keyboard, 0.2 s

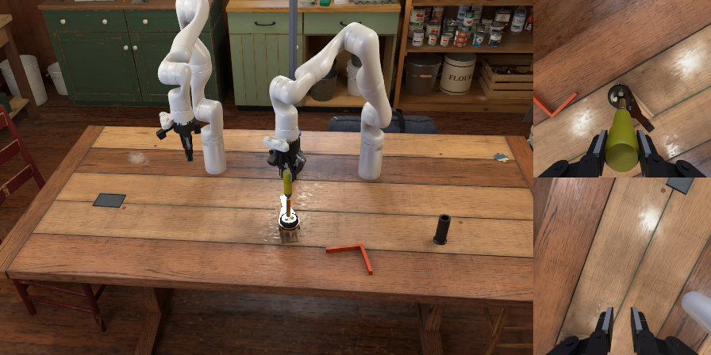R -317 1008 1488, 1 100 0, -28 0 96, 20. L 31 1022 1371, 0 100 -1, -81 1 59, 34. Camera 2060, -2 60 80, 100 4 0

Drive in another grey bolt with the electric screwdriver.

L> x14
